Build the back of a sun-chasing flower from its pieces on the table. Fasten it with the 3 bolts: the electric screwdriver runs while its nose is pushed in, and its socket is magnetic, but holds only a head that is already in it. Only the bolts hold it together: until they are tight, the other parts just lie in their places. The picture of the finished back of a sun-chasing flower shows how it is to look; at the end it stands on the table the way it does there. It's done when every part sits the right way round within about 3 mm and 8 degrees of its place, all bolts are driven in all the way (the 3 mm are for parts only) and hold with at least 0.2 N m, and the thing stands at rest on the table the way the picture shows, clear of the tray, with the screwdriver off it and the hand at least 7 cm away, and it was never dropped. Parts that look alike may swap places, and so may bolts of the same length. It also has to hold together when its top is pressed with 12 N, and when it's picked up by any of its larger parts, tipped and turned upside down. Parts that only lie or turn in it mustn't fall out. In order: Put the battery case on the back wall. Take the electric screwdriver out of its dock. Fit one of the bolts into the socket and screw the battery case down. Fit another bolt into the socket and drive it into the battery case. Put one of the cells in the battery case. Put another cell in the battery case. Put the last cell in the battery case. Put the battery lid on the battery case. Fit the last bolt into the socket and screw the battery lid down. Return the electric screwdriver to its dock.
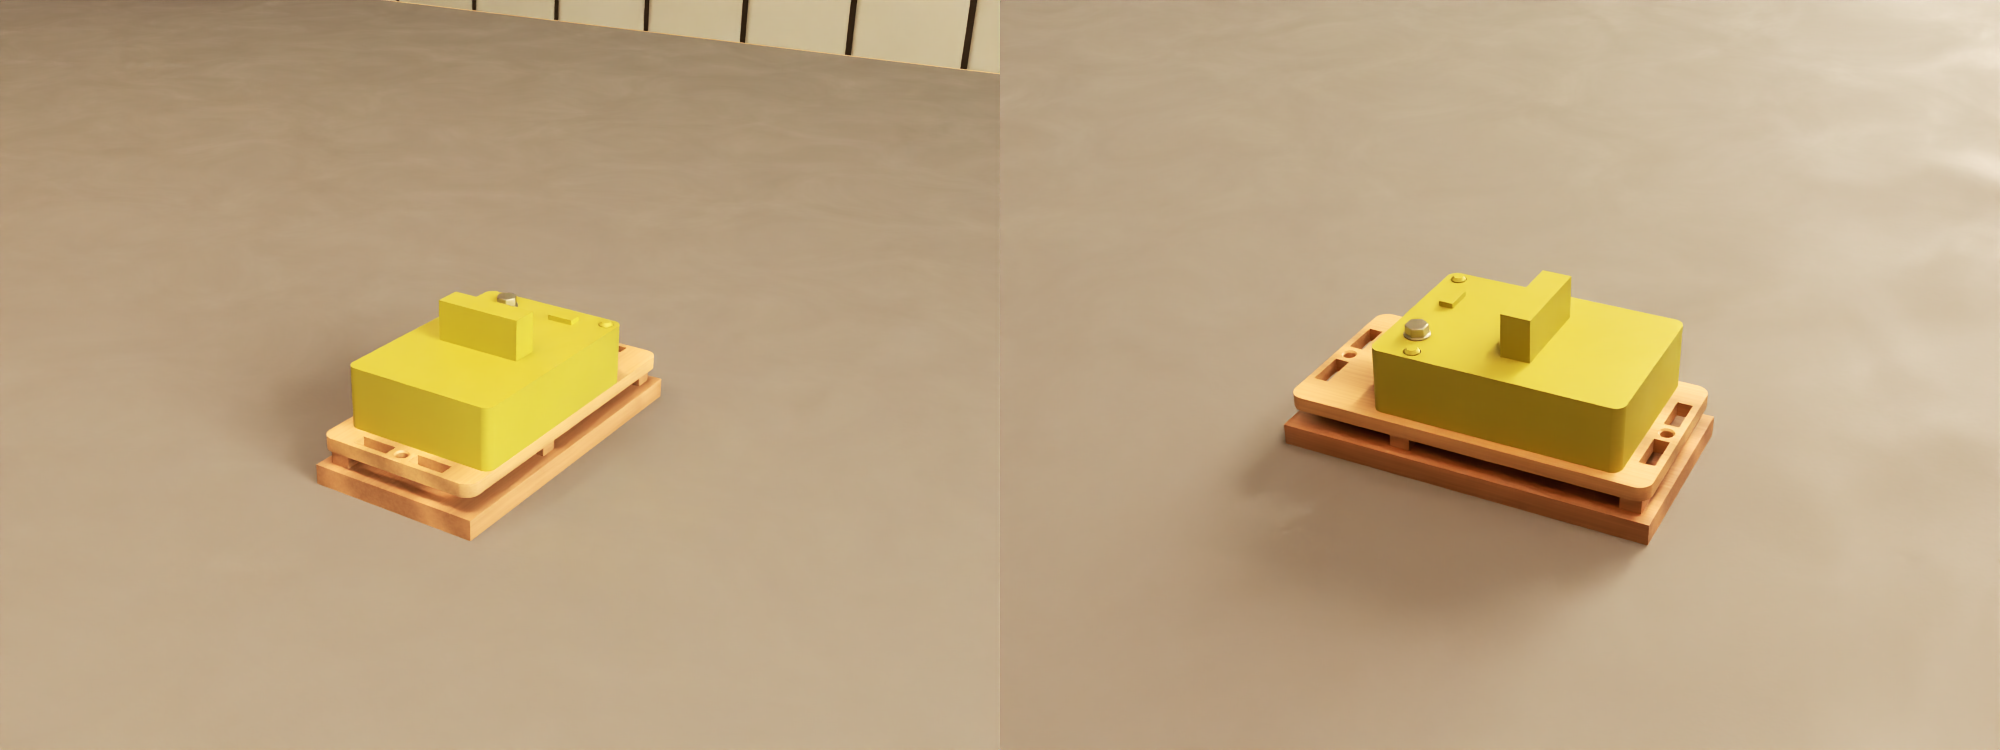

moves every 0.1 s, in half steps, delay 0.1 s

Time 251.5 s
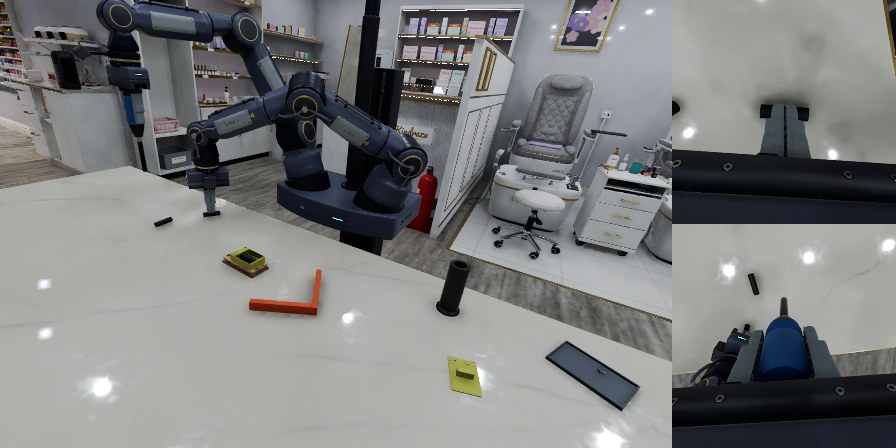C525 R368539468500600500417500556037e426479522 L409603477500600500588500548000e480514464

L510502486
L511502488
L510502486
L512502485
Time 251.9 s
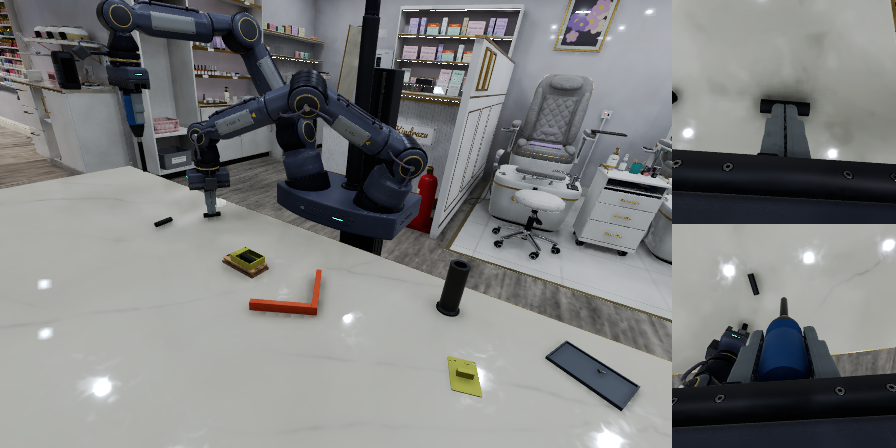C525 R368539468500600500417500556037e426479522 L410603474500600500588500548000e481513463

L511502488
hold
hold
L503498501
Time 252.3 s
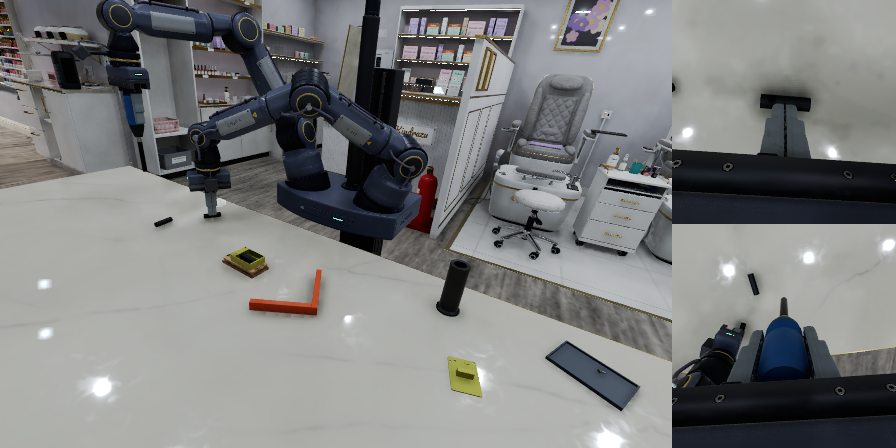C525 R368539468500600500417500556037e426479522 L411603472500600500588500548000e482512461

L503494501
L503488501
L501484504
L499484515
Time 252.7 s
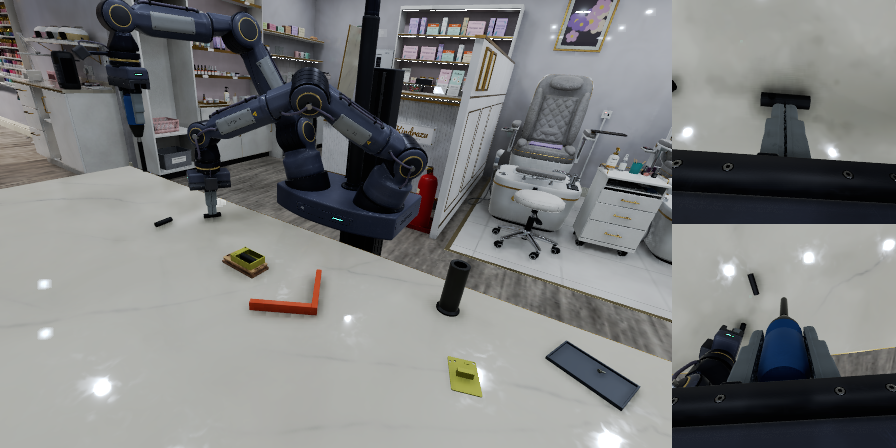C525 R368539468500600500417500556037e426479522 L411602472500600500588500548000e482512461

L497486527
L497486533
L499490526
L501494515
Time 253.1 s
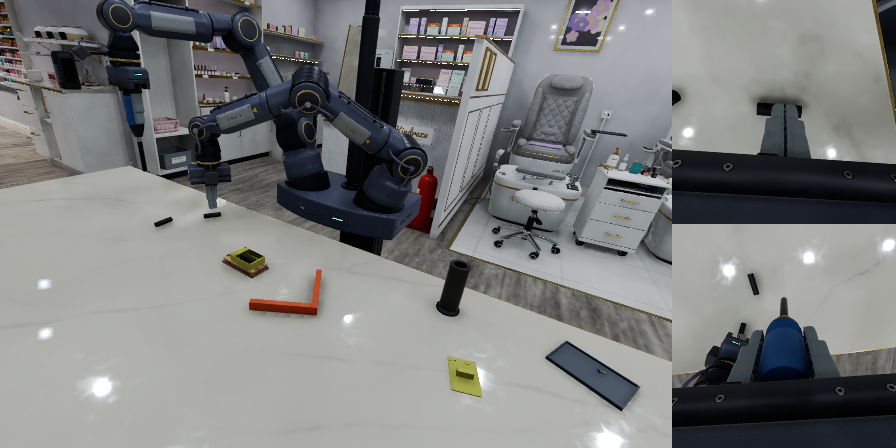C525 R368539468500600500417500556037e426479522 L410600477500600500588500548000e482511464

hold
L503498501
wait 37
L501502496
L500506487
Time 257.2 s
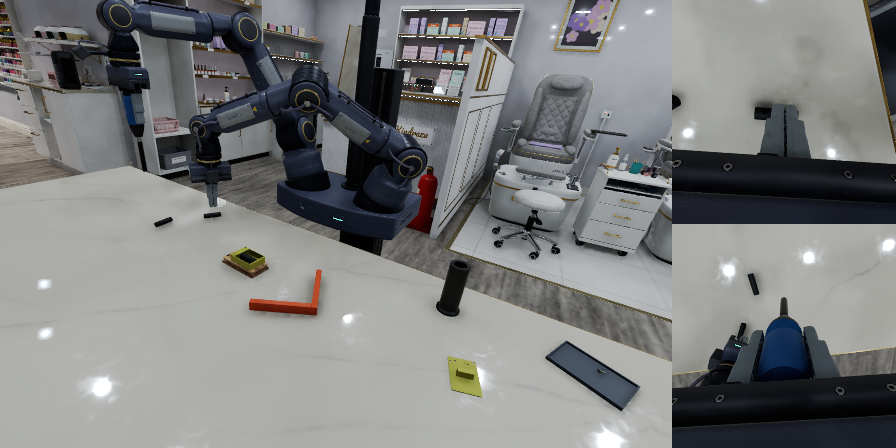C525 R368539468500600500417500556037e426479522 L410599478500600500588500548000e482511465

L500512483
L502516487
L502516493
L501514497
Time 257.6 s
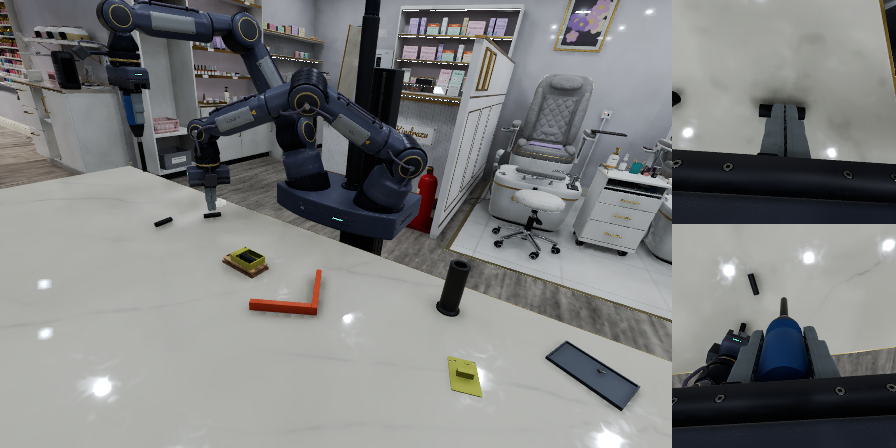C525 R368539468500600500417500556037e426479522 L410602476500600500588500548000e481512463

L503508497
L507502491
L510502486
L512502485
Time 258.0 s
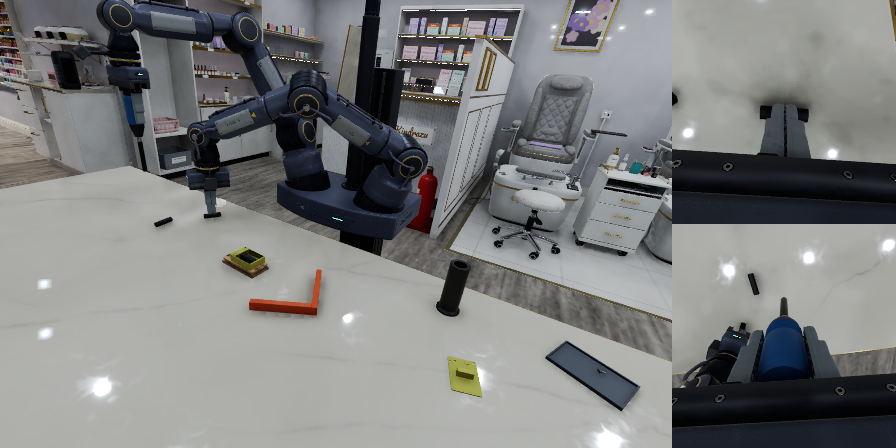C525 R368539468500600500417500556037e426479522 L410603475500600500588500548000e481513463

L512502485
L512502485
L509502488
L506502494
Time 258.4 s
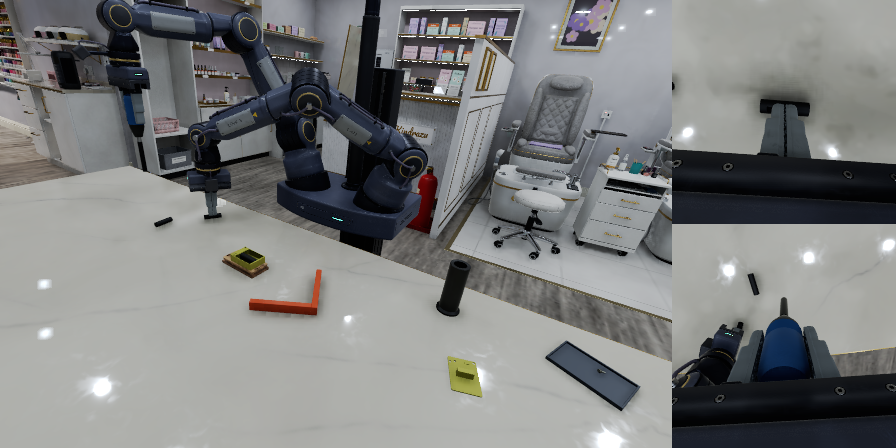C525 R368539468500600500417500556037e426479522 L412603471500600500588500548000e482512461

hold
L503498501
L503494501
L503488501
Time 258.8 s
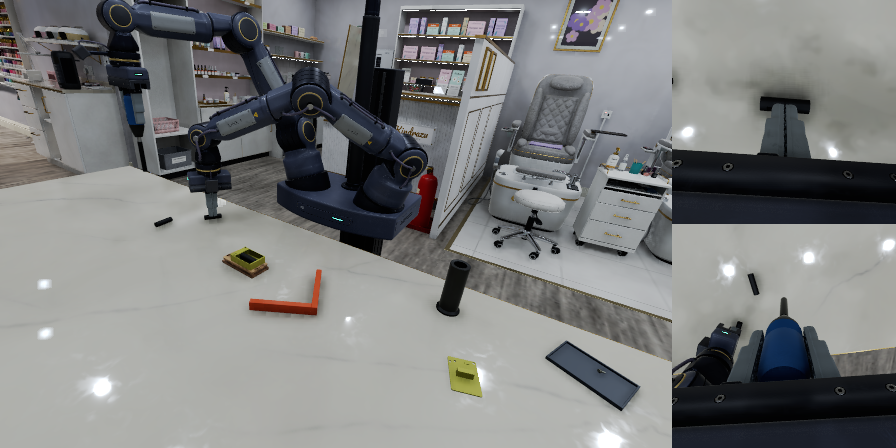C525 R368539468500600500417500556037e426479522 L412603471500600500588500548000e483512460

L502484506
L499484515
L498486524
L497486529
